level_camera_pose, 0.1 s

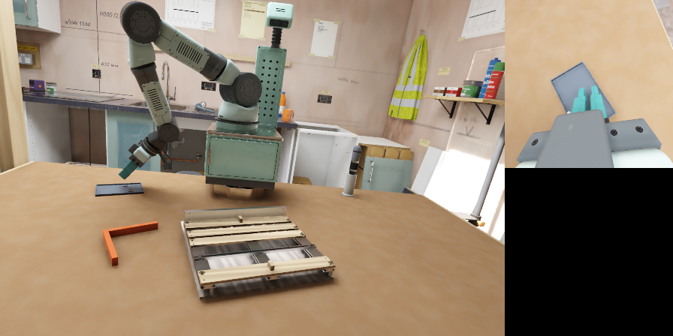R -410 346 976, -64 77 -2, -6 -2 100, 11. Camera 1160, 3 27 96, 99 -11 0
R398586494436577498494498600011

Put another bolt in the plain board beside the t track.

R398589495426567497495500600011
